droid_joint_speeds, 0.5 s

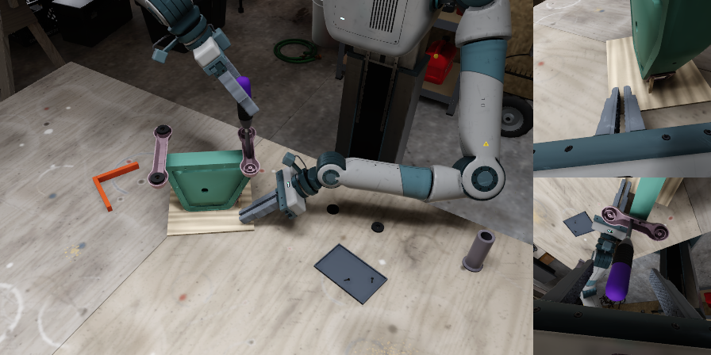R joints 90 41 -80 102 -59 83 -75, 532 -103 350, -29 47 -84, -71 -69 -15, 100. L joints 35 25 -67 103 -153 42 18, 596 -75 29, 47 -65 -59, -81 -59 0, 8. Torso joints 749. Base. Camera 1266 411 976, -61 -38 -70, -53 84 0

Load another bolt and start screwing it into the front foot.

[-0.13, 0.03, 0.06, -0.13, 0.24, -0.02, 0.01, 0.22, 0.00, 0.00, 0.00, 0.00, 0.00, 0.00, 0.00, 0.93, 0.000, 0.000, 0.000, 0.000]
